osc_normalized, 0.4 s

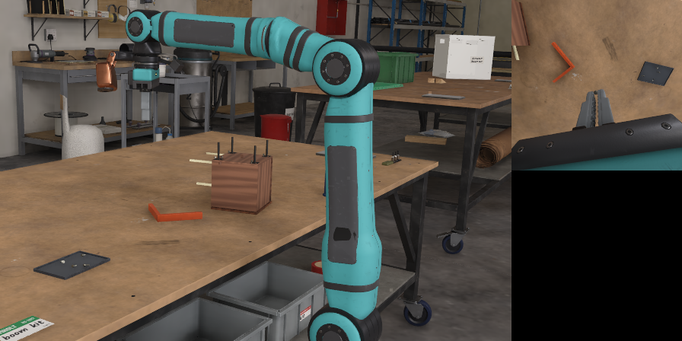R 644 14 318, 1 0 -100, -49 87 0, 6. Base. Camera -501 1337 555, 51 -83 -21, -85 -53 3

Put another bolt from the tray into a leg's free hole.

[0.029, -0.604, -0.002, 0.012, -0.003, -0.552, 1.00, 0.000, 0.000, 0.000]
